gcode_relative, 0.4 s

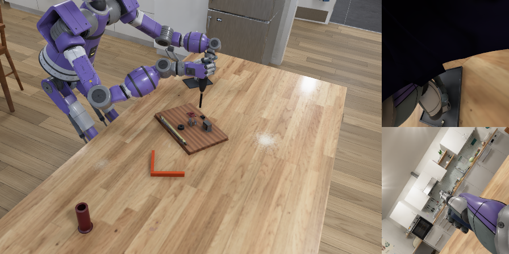R 670 23 1077, 53 85 8, 85 -53 5, 0, tips 66 95 80, 22 37 77, 5 35 75, -11 33 73. L 485 349 758, -1 -7 -100, 11 99 -7, 0, tips 18 -39 105, 20 -52 107, 7 -45 63, -11 -43 55. Base. Camera 1054 -1205 1717, -28 74 -62, 91 41 8

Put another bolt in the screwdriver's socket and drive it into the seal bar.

T1 G91 G1 X-4.5 Y11.0 Z3.6 A-0.1 B-0.1 C0.2 S0.0
T2 G91 G1 X0.8 Y-0.2 Z6.4
